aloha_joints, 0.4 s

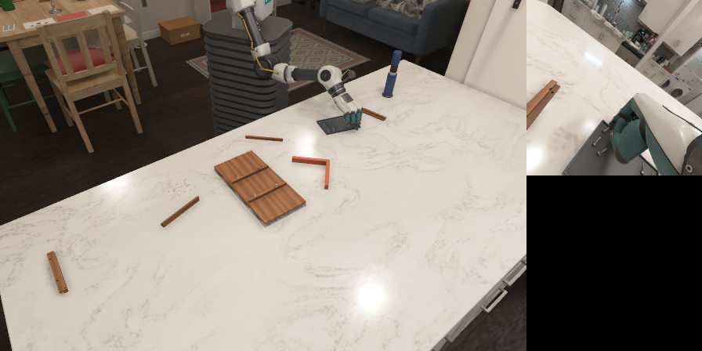R joints 29 14 76 -12 -54 36, 631 -400 12, 25 -8 -97, 81 -52 25, 0, tips 21 44 81, 16 54 126, 7 43 74, -10 40 66, -22 39 59. Torso joints 276. Base. Camera 802 -1634 832, -31 67 -67, 91 41 -1
[0.515, 0.241, 1.327, -0.203, -0.946, 0.630, 0.00, 0.021, 0.044, 0.081, 0.016, 0.054, 0.126, 0.007, 0.043, 0.074, -0.010, 0.040, 0.066, -0.022, 0.039, 0.059, 0.276, 0.000, 0.000, 0.000]

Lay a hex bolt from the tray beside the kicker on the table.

[0.386, 0.160, 1.530, -0.281, -1.037, 0.646, 0.00, 0.021, 0.044, 0.081, 0.019, 0.037, 0.120, 0.007, 0.043, 0.074, -0.010, 0.040, 0.066, -0.021, 0.040, 0.059, 0.276, 0.000, 0.000, 0.000]
